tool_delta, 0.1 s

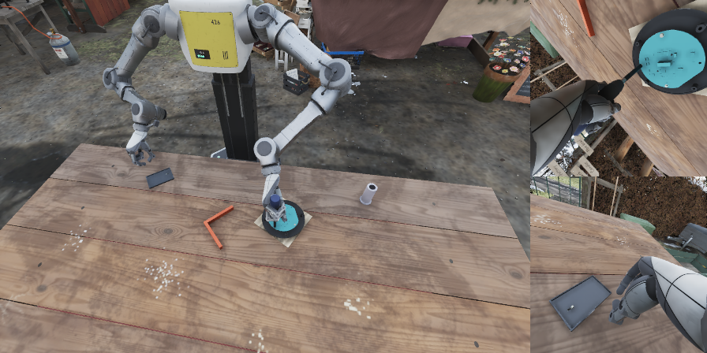R -563 812 747, 19 96 -20, -64 -3 -77, 3, tips 17 36 122, 19 65 124, 7 47 80, -11 44 72. L 71 710 408, 73 33 -60, 67 -53 53, 0, tips 25 -81 122, 25 -82 99, 6 -52 83, -12 -39 77. Base. Camera 870, -2 78 63, 100 2 0

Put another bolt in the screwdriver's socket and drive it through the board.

R500500500t500500500i500500500m500500500r500500500 L504497503500500501500t503485488i500505498m500500496r500498495 B500500500
